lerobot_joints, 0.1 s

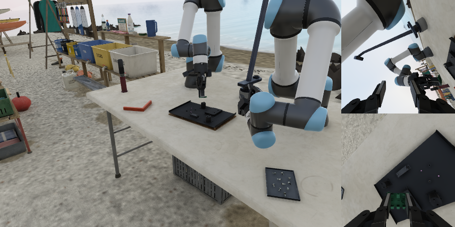R joints 34 6 127 156 84 65, 399 1 137, 26 31 -91, -45 -80 -40, 29. L joints -20 33 104 29 61 -129, 396 277 203, -62 -74 26, 24 -49 -83, 51. Camera 1263 898 590, -54 -73 -41, -79 61 -6
{"right_j1.pos": 34.0, "right_j2.pos": 6.1, "right_j3.pos": 127.1, "right_j4.pos": 156.1, "right_j5.pos": 83.7, "right_j6.pos": 65.5, "right_grip.pos": 34, "left_j1.pos": -20.2, "left_j2.pos": 32.7, "left_j3.pos": 104.1, "left_j4.pos": 29.4, "left_j5.pos": 61.0, "left_j6.pos": -128.7, "left_grip.pos": 59}

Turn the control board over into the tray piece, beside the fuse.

{"right_j1.pos": 32.2, "right_j2.pos": 6.0, "right_j3.pos": 124.8, "right_j4.pos": 146.8, "right_j5.pos": 85.0, "right_j6.pos": 77.0, "right_grip.pos": 23, "left_j1.pos": -20.2, "left_j2.pos": 32.7, "left_j3.pos": 104.1, "left_j4.pos": 29.4, "left_j5.pos": 61.0, "left_j6.pos": -128.7, "left_grip.pos": 59}
